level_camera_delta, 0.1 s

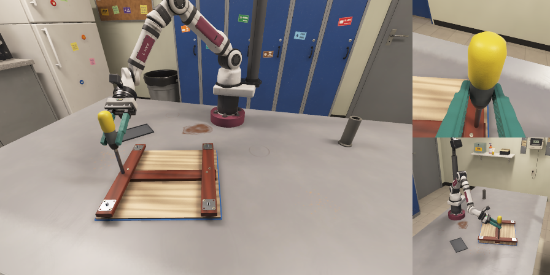R -267 278 446, -3 49 -87, -100 0 4, 29. Camera 434, -1 52 85, 100 2 0

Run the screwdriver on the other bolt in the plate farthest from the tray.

R501503500501500500471
